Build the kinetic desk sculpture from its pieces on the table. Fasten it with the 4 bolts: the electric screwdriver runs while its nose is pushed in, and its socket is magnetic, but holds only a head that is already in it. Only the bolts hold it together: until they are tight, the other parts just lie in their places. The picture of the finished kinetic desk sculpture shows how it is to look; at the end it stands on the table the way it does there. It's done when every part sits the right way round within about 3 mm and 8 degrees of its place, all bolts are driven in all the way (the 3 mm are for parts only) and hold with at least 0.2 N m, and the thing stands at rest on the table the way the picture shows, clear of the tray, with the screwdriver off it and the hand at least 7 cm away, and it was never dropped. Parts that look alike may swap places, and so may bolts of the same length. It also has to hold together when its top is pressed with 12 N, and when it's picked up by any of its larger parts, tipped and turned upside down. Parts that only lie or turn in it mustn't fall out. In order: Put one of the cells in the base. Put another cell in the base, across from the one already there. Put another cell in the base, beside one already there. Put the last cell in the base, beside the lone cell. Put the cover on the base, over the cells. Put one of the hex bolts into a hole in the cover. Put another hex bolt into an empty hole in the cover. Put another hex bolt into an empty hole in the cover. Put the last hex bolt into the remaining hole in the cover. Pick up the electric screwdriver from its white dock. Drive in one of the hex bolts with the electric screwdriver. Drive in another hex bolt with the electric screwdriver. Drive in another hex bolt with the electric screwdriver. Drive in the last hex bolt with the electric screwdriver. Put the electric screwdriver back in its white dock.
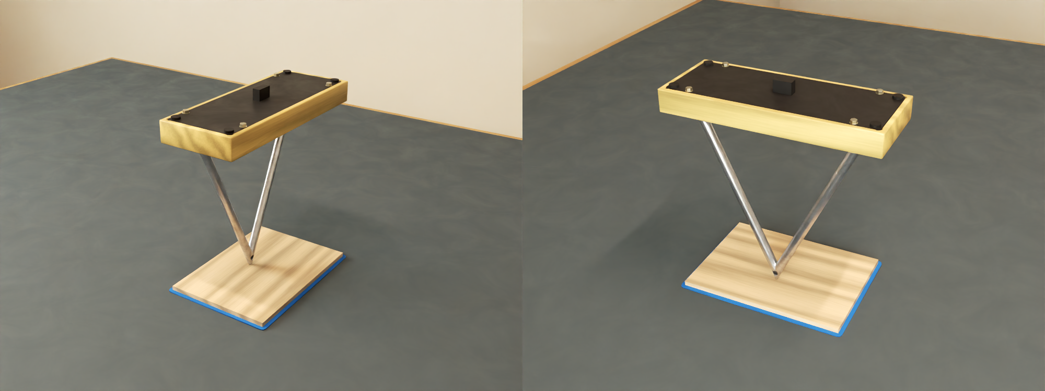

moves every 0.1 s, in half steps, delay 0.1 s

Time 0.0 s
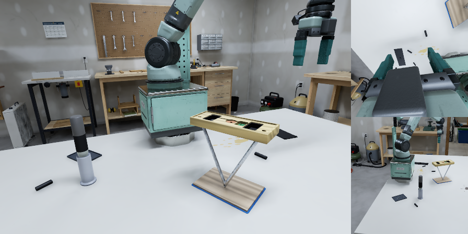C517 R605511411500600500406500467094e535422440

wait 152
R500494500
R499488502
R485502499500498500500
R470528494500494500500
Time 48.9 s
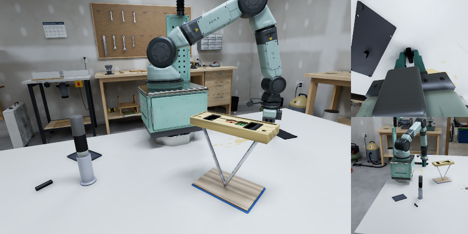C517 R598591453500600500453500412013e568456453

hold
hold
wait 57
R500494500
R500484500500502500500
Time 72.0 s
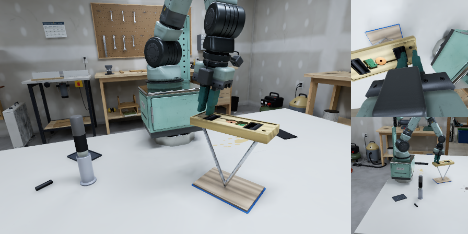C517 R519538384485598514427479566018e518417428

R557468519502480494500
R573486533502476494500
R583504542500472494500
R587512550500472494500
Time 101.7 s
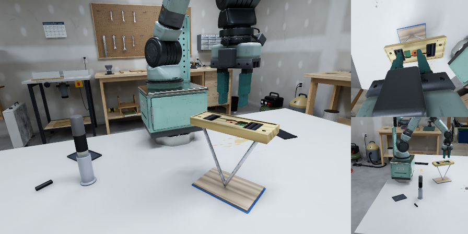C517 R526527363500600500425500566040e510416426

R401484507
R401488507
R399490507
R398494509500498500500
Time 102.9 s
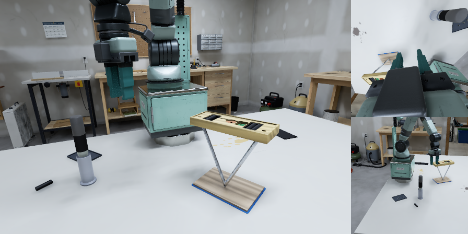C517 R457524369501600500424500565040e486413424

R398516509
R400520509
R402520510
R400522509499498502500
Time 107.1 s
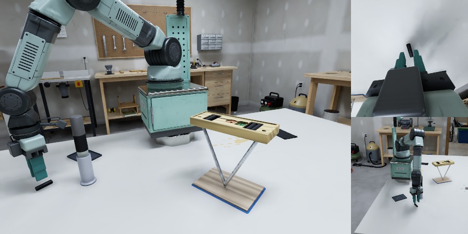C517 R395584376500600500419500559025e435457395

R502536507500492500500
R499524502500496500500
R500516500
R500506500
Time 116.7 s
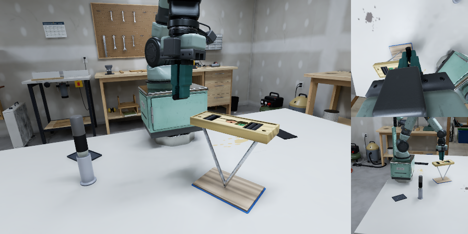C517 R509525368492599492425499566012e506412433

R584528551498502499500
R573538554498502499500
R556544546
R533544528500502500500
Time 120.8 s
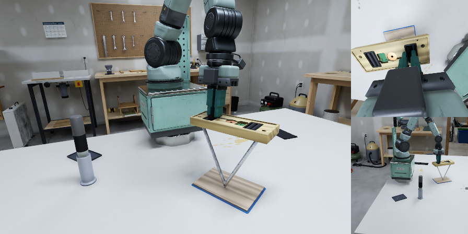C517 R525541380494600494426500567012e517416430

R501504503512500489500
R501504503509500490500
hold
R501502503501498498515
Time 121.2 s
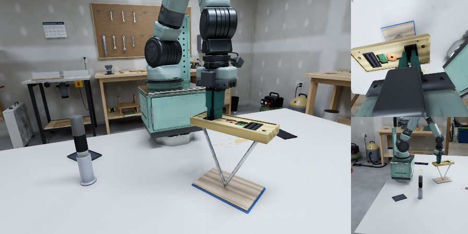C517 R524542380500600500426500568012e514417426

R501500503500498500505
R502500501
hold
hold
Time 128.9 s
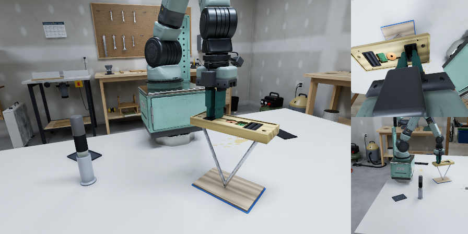C517 R525540380500600500426500567019e514416428

R530460529500474500500
R549464550500460500500
R563484565502452501500
R570502569502450501500
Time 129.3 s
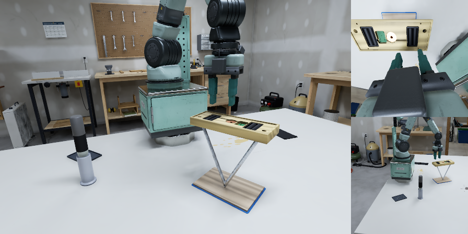C517 R534534390500600500411500545044e511412436

R573510572500448500500
R570516574501448498500
R570520574501448498500
R573522572500448500500
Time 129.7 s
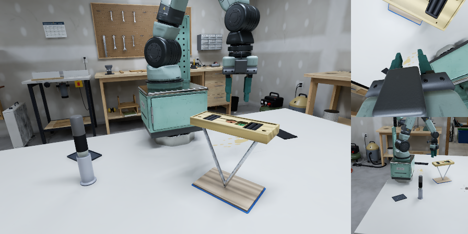C517 R550537406500600500400500507044e516413441

R571522572500448500500
R572524570500450500500
R572526570502448501500
R570528569503450499500
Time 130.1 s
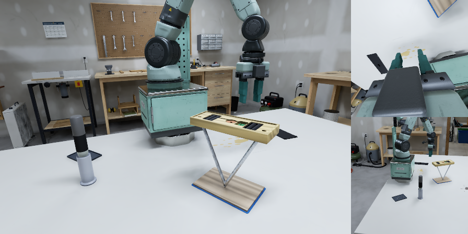C517 R568543423499600500407499463044e526416443

R570528569501450498500
R570532569501450498500
R571536572500448500500
R569536571500448500500
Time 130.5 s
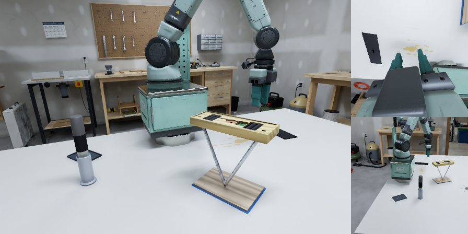C517 R581550436499600500425499434044e538422446

R569536571501448498500
R565536566501450498500
R567538566500448500500
R565538564500448500500
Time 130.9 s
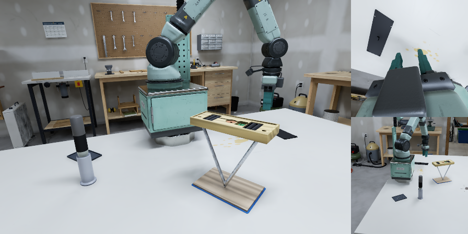C517 R596558452499600500456500410044e550432450

R566542562500448500500
R566544562501450498500
R563548563501450498500
R560552562501450498500
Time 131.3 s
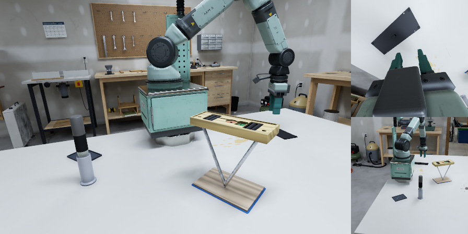C517 R610568466499600500494500400044e561445455

R552554553500452500500
R541554541500460500500
R525548525501470498500
R513536511501482498500
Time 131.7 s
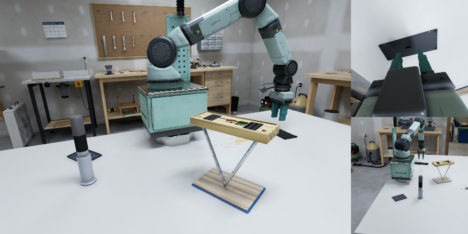C517 R620580475499600500526500404044e569458458

R505520504
R502508501
hold
hold
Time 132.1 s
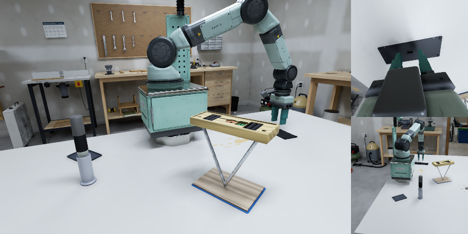C517 R620582475499600500527500404044e570461458

hold
R500500500
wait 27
R500500500500500500486
R496506499
R494512500
R488522498
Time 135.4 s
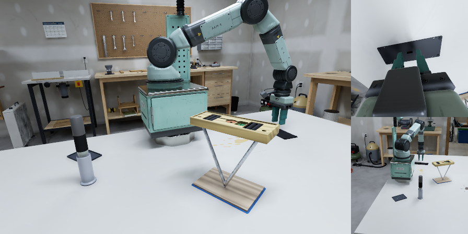C517 R619583475500600500527500404030e571461458

R483530494
R485532495
R492528497
R498518499
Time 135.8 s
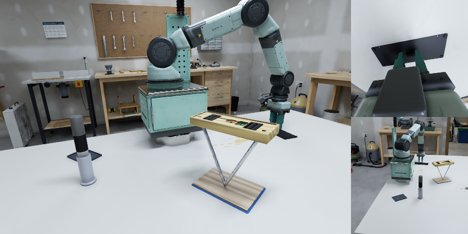C517 R617590474499600500527500404030e572464458

R500512500
hold
hold
R502500501500500500470
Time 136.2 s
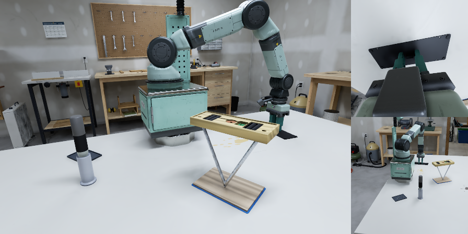C517 R617591474499600500527500404030e572466459

hold
hold
hold
hold
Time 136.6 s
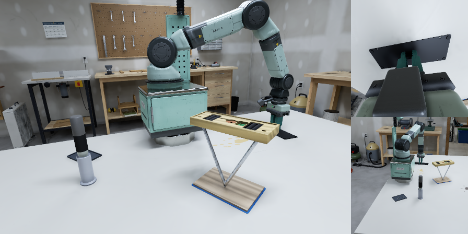C517 R617591474499600500527500404017e572466459

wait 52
R500494500
R499486502
R493470496500498500500
R483448482500494500500
R471434465500492500500
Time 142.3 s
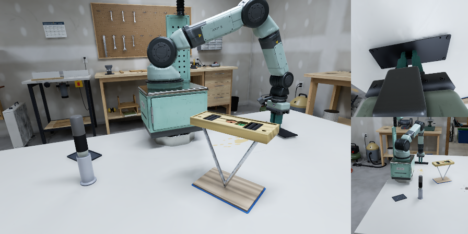C517 R616586473500600500528500404017e570459457

R459432451500490500500
R452438440499488502500
R450442435499488502500
R446446434499490502500
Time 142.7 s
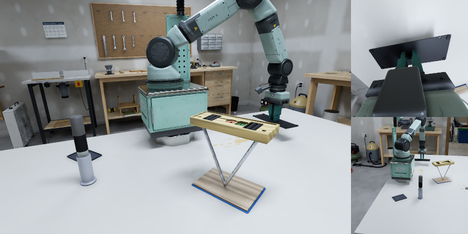C517 R607572462500600500536500407017e560445448

R443448429500490500500
R443452429500490500500
R444450427499488502500
R445452429499488502500
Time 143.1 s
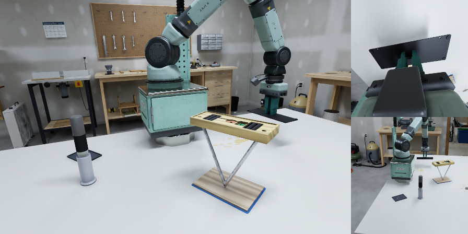C517 R593559445500600500545500411017e548433437

R443456431500490500500
R441458430502490501500
R442458426501490503500
R444458427499488502500
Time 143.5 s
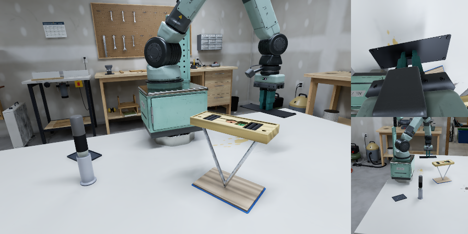C517 R582551431500600500551500414017e532425428

R443460424500488500500
R440460421500490500500
R437462422500490500500
R437464424499490502500
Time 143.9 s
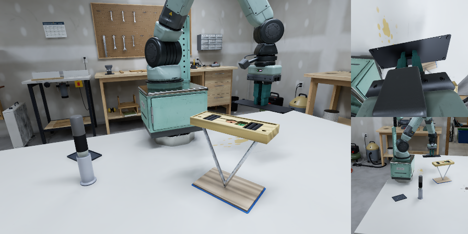C517 R569542414500600500558500419017e516419424

R440468427499488502500
R442470426500488500500
R442470422500490500500
R440470419500490500500
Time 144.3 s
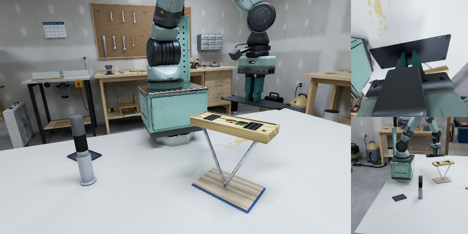C517 R554534396500600501565501424017e504416421

R438472419498488499500
R437480422498488499500
R437490424499490502500
R449508439499492502500
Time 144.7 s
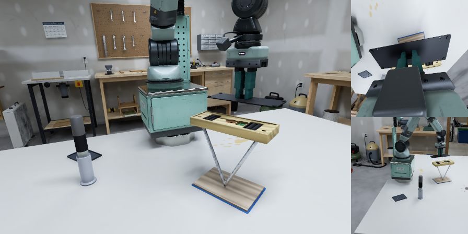C517 R542529381500600500571500430017e495416418

R467524460500494500500
R484526478500496500500
R492518491
R498510499
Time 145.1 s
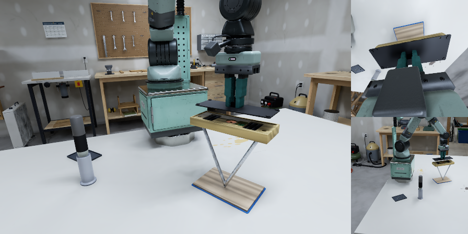C517 R536534373500600501574501433017e493419413

hold
hold
hold
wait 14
R499506497501500498500
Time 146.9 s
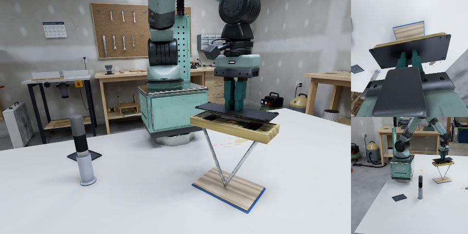C517 R536535373500600500574501433017e493419413

R495510496503500497500
R493514496505500497500
R494514494505500497500
R493514496505500497500
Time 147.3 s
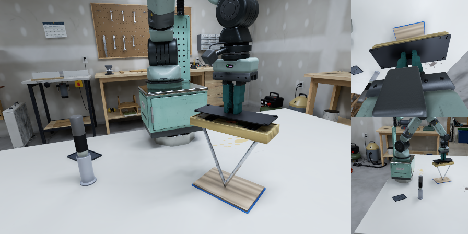C517 R534537372502600504574501433017e491421410

R495512496504500499500
R497512497
R499508497
R499504497
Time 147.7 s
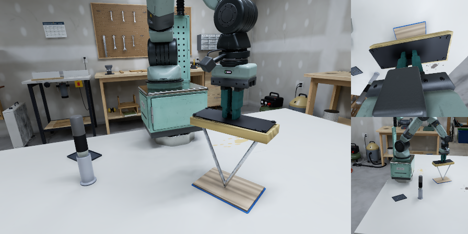C517 R534540371502600506574502433017e491423407

R499502496
R501500496
hold
R501502498499500497500
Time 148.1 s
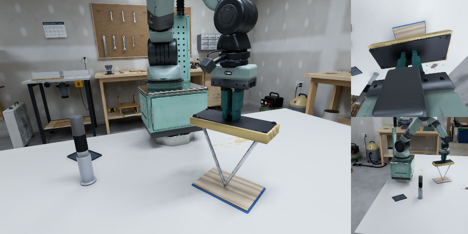C517 R534540371502600505574502433017e491423407

R501502498496500499500
R501502498496500501500
R501502498495500503500
R501502498494500504500
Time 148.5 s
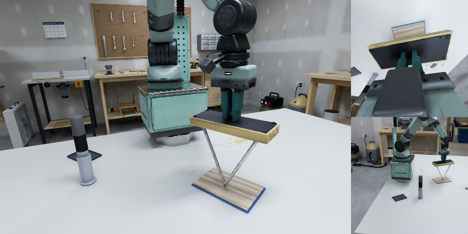C517 R534540371502600503574500433017e492422408

R500502500494500504500
hold
R502500501497500501500
hold
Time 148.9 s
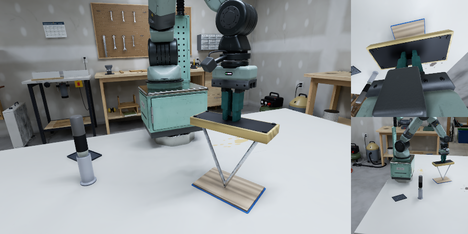C517 R534541371500600500574500432017e494422409

R500500500500500500515
R500500500500500500513
hold
hold
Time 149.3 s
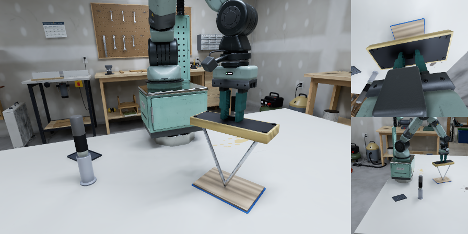C517 R534541371499600499574500432030e494422409

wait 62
R500498500
R500490500
R494474498500504500500
R482452498500518500500
R463434498500534500500
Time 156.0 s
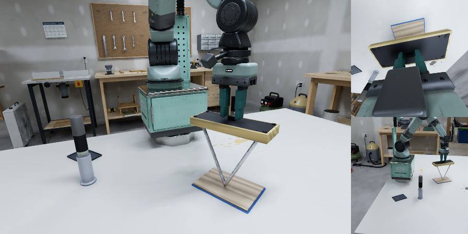C517 R533537371499600499572500430030e492419413

R436436496500546500500
R415450495502550501483
R402462497503554499500
R399470500500554500500
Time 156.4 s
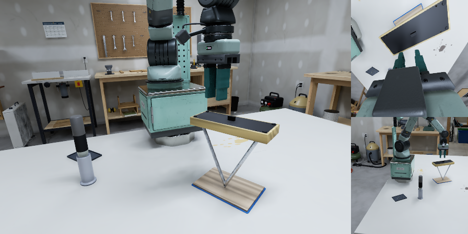C517 R518524370499600500544500410026e486412425

R396476503500554500500
R396482508500552500500
R393490511500554500500
R396494514502554501500
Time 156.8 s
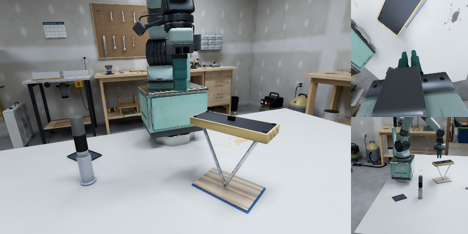C517 R495519371500600500504500400013e482409434

R398500517501552503500
R398504521499552502500
R396508527500552500500
R393510530500552500500
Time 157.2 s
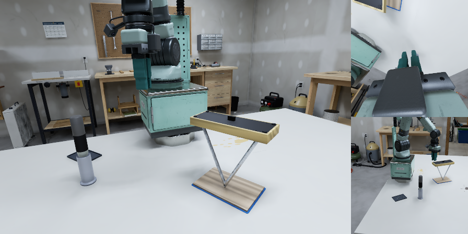C517 R473520375500600500464500407013e478408438

R399512532500552500500
R400514536501554503500
R402516541501554503500
R408520543500552500500
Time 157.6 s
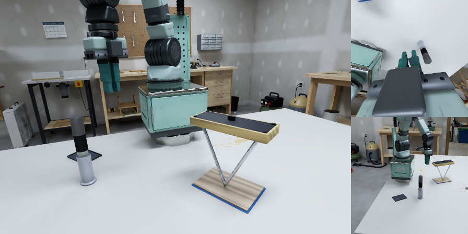C517 R451522383500600500430500428013e473409438

R406526543500554500500
R408530543500552500500
R412534545500552500500
R413540545501552503500
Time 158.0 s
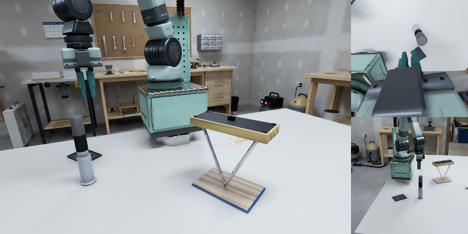C517 R428529394501600500406501467013e465411435

R422546546501552503500
R426552547500552500500
R430560546500552500500
R437572544499552502500
